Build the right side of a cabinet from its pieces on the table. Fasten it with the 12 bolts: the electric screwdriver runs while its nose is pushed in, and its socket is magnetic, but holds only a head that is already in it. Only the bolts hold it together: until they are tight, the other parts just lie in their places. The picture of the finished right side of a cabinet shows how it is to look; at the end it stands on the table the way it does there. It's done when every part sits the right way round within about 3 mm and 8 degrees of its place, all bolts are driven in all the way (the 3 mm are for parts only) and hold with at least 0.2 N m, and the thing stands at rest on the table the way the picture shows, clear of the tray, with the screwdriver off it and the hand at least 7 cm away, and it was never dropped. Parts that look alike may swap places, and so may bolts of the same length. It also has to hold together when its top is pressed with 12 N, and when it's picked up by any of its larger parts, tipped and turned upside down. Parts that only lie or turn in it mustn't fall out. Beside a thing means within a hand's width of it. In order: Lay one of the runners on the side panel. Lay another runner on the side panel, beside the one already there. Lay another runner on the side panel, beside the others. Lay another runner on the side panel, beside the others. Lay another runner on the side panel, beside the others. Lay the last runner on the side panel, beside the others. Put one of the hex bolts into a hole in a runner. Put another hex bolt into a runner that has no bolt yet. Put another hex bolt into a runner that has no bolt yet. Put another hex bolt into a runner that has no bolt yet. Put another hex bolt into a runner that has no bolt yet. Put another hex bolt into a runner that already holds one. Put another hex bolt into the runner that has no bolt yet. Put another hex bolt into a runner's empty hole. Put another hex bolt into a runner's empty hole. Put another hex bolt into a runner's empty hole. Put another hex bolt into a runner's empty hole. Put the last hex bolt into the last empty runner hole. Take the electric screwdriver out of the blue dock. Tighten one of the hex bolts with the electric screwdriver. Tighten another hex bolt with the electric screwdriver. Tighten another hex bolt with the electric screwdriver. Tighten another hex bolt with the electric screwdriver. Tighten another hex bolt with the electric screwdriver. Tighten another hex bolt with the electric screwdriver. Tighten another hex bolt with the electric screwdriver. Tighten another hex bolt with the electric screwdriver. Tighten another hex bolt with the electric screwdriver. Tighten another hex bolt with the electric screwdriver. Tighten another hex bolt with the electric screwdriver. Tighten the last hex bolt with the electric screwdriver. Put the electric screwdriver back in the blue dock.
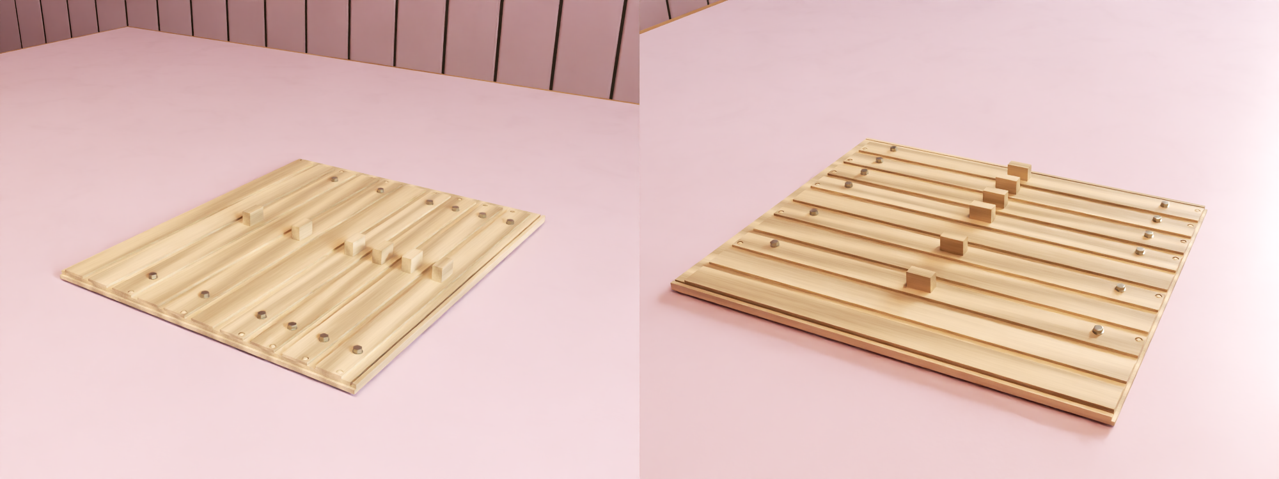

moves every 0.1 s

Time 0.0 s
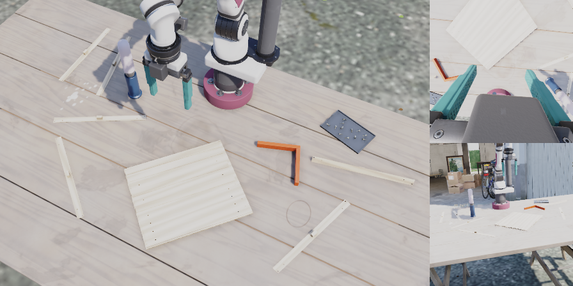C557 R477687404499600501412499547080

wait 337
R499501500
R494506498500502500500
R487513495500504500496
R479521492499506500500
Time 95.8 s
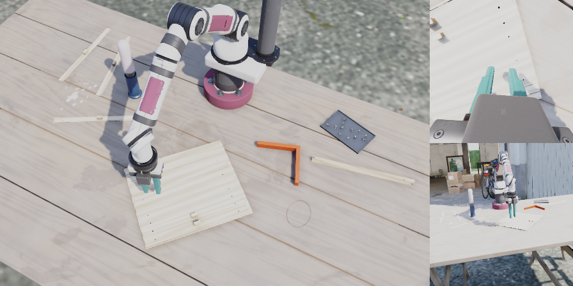C557 R459757381500600500401500512023

R461501528501521501500
R462502528501522501500
R463501531501522501500
R465500533501522501497
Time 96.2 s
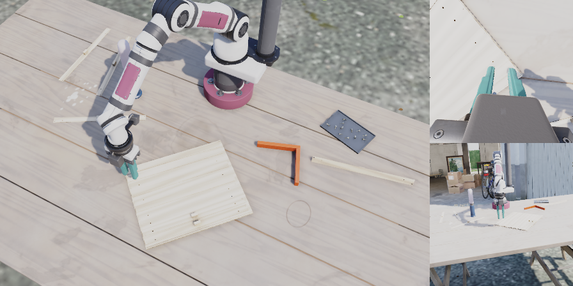C557 R441757396500600501412500547018

R465501534501522500500
R466501536500522500500
R469501539500522501500
R471502540501522501500
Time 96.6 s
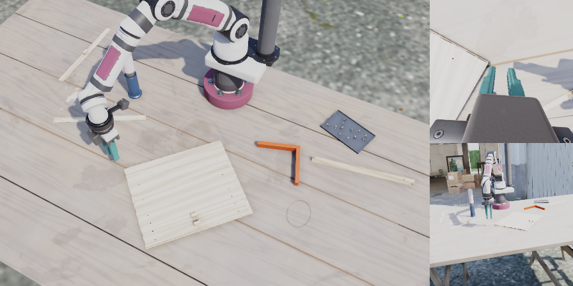C557 R428758410500600500429500571019

R473501543501522500500
R475501544501522500500
R477501544501522501500
R478502545501523501500
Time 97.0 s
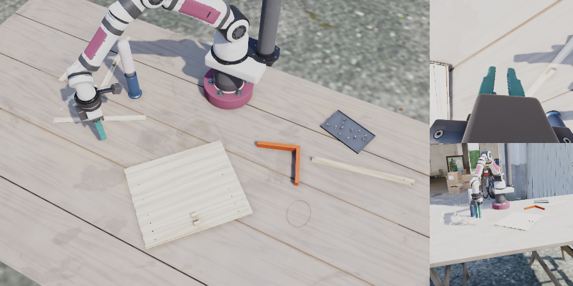C557 R417758428501600500457500590019

R480504545501523500500
R483506544501522500500
R488511541501520500500
R492515534501516500500
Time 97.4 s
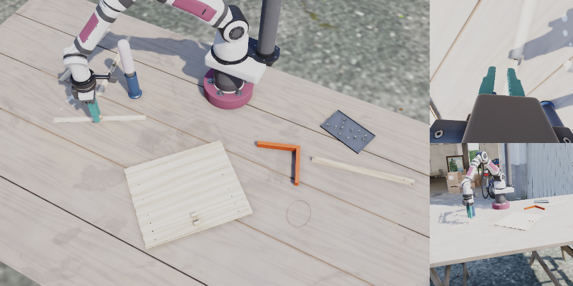C557 R410762449501600499492501600019

R495517521502510500500
R498516510
R499510503501501501500
hold
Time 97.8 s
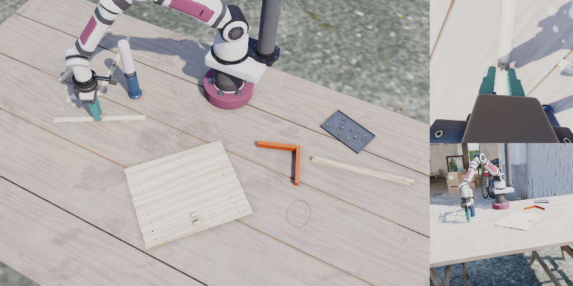C557 R409767453501600501498499600019

hold
hold
R500500500
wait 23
R500501500
R500504501
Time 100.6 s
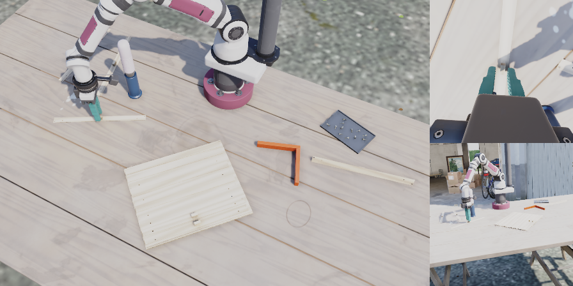C557 R409767453501600501498499600019

R499507501
R499509500
R500508500
R500504500
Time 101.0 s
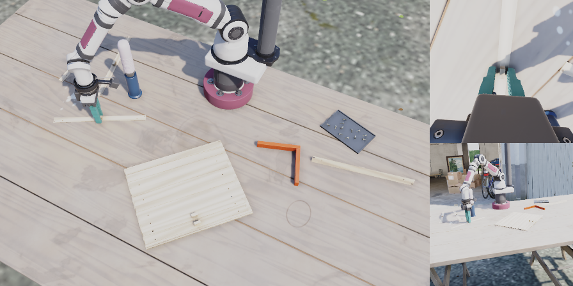C557 R408771453501600501498499600019

hold
hold
R500500500500500500481
hold
hold
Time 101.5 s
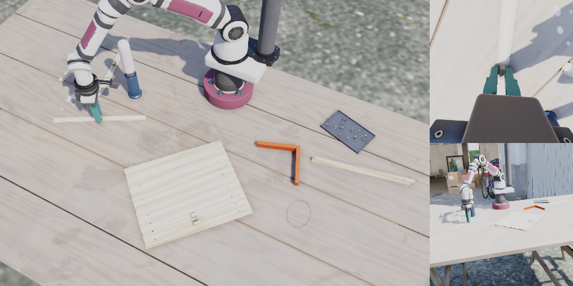C557 R408771453501600501498499600007

hold
hold
hold
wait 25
R500495500
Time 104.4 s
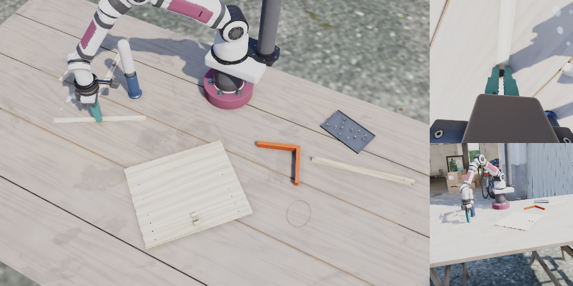C557 R408771453501600501498499600007

R501487500
R503481493500499500500
R506477481
R510479469500498499500
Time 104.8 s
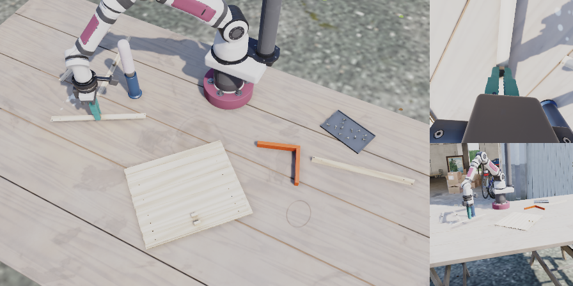C557 R410762448500600501497499600007

R514485459499496499500
R518491454499495500500
R521494453499496500500
R524497454499496499500
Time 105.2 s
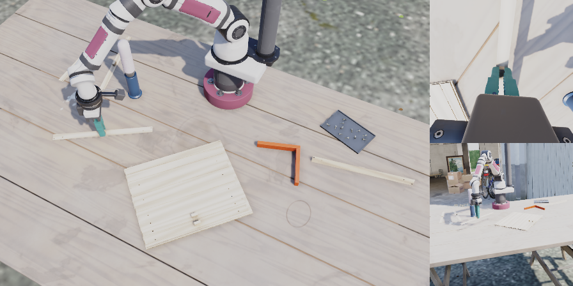C557 R419758428500600501490499600007

R526499454499496499500
R529500455499496500500
R530499458499496500500
R532498460499496499500
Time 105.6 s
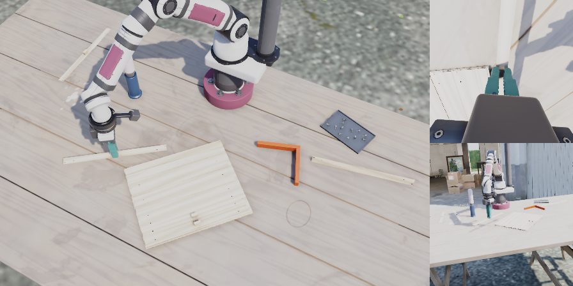C557 R431757409500600502484498599007

R533497461499496499500
R536497463499496499500
R538498465499496499500
R539498467499496499500
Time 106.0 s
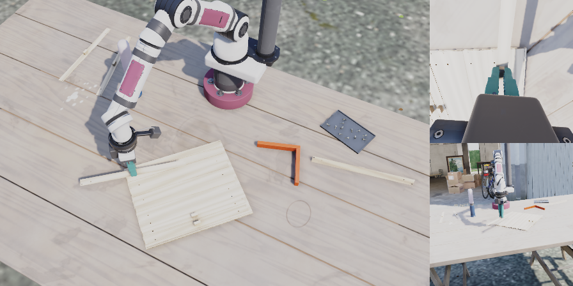C557 R445756395500600501479499598007

R542499468499496499500
R544500471500496499500
R545500474500496499500
R546501476499496499500
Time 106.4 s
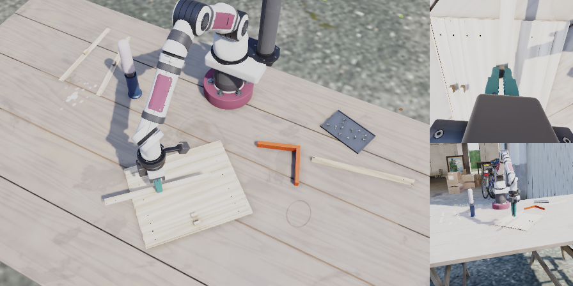C557 R466756381500600502472498596007

R547504479499496499500
R544509483499496499500
R539515486500497499500
R527519491500498499500
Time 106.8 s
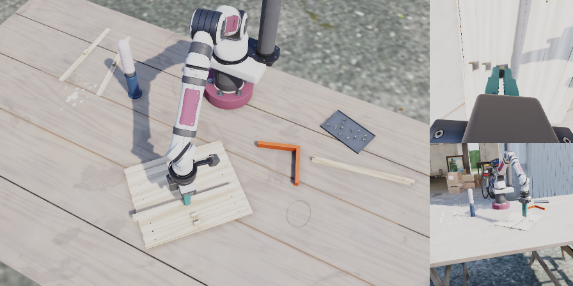C557 R484761374500600502468498595007

R512521496
R504518499
R501512499
R500507500
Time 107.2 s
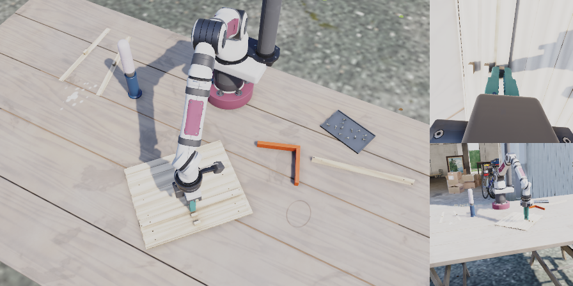C557 R486767373501600501467499594007

hold
hold
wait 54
R500501500
R500502499
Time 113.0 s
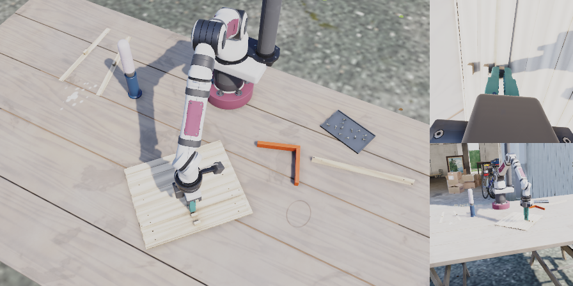C557 R486768373501600501467499594007

R500502499
R501503500
R500503501
R500502501
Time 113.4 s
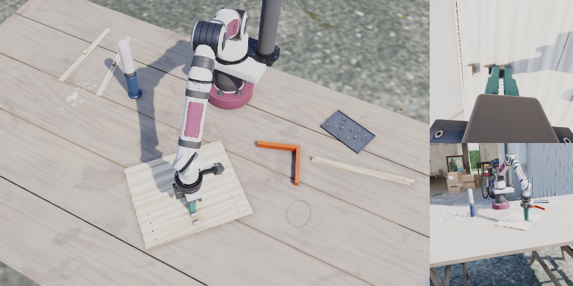C557 R486769373500600501467499594007

hold
R500501500500500500500
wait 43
R500501500500500500515
R500501500500500500509
hold
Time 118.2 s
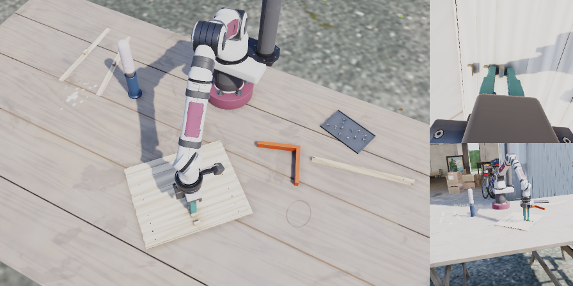C557 R486769373500600501467499594022

hold
R500500500
hold
hold
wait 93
